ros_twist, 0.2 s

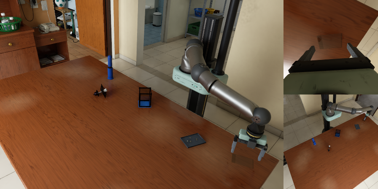R 384 605 53, 0 0 -100, -41 91 0, 110. Base. Camera 1297 812 848, -59 -61 -53, -73 68 4

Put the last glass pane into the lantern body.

twist: {linear: {x: 0.004, y: -0.014, z: -0.070}, angular: {x: 0.00, y: 0.00, z: 0.00}}
gripper: {position: 0.110}
cmd_vel: {linear: {x: 0.000, y: 0.000}, angular: {z: 0.00}}
